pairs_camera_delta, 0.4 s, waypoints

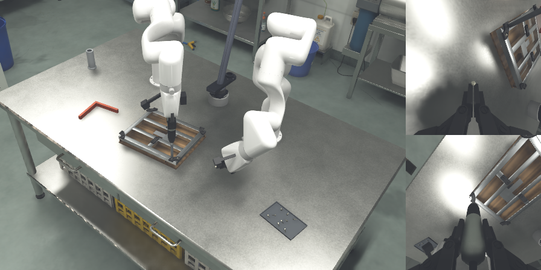R -118 -55 1552, -3 75 66, -15 -65 74, 31. L 76 115 1629, -56 37 74, -33 -92 21, 2. Camera 1989, 3 -75 -66

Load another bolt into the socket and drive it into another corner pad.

R: position x=+0 y=-1 z=-1 rotation rx=+0.0 ry=+0.0 rz=+0.1 grip=-31 | L: position x=-33 y=-13 z=+23 rotation rx=-12.3 ry=+10.3 rz=+28.5 grip=-2
